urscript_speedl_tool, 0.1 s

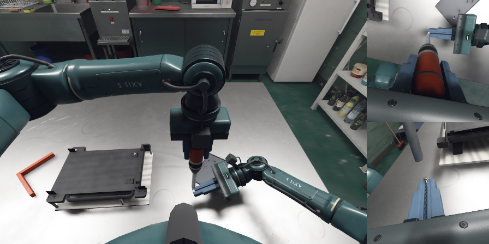R 43 550 250, -93 26 -25, -26 -1 97, 2. L 30 337 245, 0 100 0, 100 0 3, 34. Base. Head 0 44. Camera 1385, 0 69 72, 100 0 0

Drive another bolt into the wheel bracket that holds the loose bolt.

speedl(in_tool([0.000, 0.000, 0.000, 0.00, 0.00, 0.00]), a=5) # right
rq_move(245) # right
speedl(in_tool([-0.005, -0.001, 0.006, 0.00, 0.00, 0.00]), a=5) # left
rq_move(199) # left
set_base([0.000, 0.000, 0.00])
set_head([0.00, 0.00])
